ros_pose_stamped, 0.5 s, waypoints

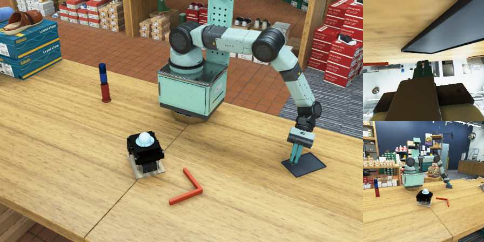R 166 529 45, 84 3 -55, -9 99 -9, 6. Camera 1320 670 973, -72 -40 -57, -48 88 0
pose: {position: {x: 0.1663, y: 0.5287, z: 0.0453}, orientation: {x: -0.061, y: 0.878, z: -0.018, w: 0.474}}
gripper: {position: 0.0061}

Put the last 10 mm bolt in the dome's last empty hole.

pose: {position: {x: 0.2446, y: 0.3849, z: 0.0993}, orientation: {x: -0.031, y: 0.928, z: -0.224, w: 0.296}}
gripper: {position: 0.0001}
